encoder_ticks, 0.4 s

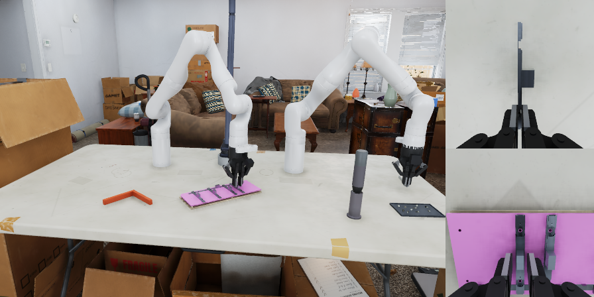R joints 55 44 1 92 -1 44 -17, 356 85 52, 0 0 -100, 60 -80 0, 17. L joints -46 43 29 99 -28 46 -88, 271 760 58, 0 -1 -100, 7 100 -1, 3. Camera 1583 190 542, -95 -13 -28, -13 99 0
2678,2550,2064,3097,2035,2547,1858,17,1527,2539,2377,3176,1728,2566,1049,3

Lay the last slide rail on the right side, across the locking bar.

2671,2525,2062,3092,2032,2574,1860,17,1567,2467,2329,3221,1789,2626,1161,0
